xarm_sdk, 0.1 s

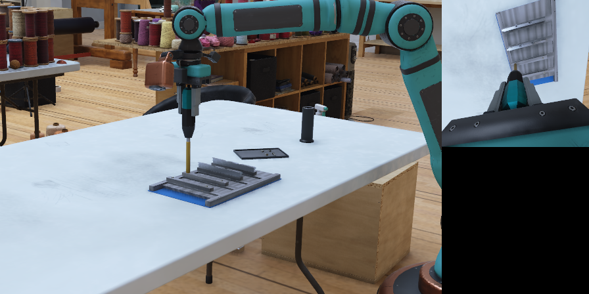R 691 474 194, -1 0 -100, -100 6 1, 33. Base. Camera -409 1958 572, 54 -80 -25, -83 -56 2
arm.set_servo_cartesian([690.7, 473.6, 193.8, 179.5, -0.2, -93.2])
arm.set_gripper_position(259)
base.move(0.0, 0.0, 0.0)

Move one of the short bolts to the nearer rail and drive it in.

arm.set_servo_cartesian([691.0, 473.9, 194.2, 179.4, -0.4, -93.2])
arm.set_gripper_position(3)
base.move(0.1, -0.1, 0.0)
